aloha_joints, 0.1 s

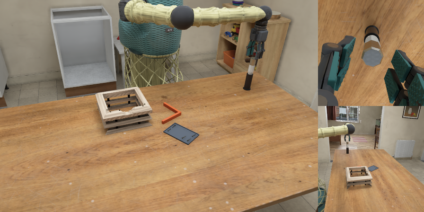R joints 98 -4 87 83 -82 -88 -7, 641 328 231, -1 -1 -100, 100 8 -1, 55. Torso joints 623. Base. Camera 1705 -862 816, -74 39 -54, 46 89 1
[1.706, -0.073, 1.519, 1.455, -1.424, -1.532, -0.128, 0.50, 0.623, 0.000, 0.000, 0.000]

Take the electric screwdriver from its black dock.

[1.681, -0.073, 1.488, 1.463, -1.450, -1.496, -0.120, 0.50, 0.619, 0.000, 0.000, 0.000]
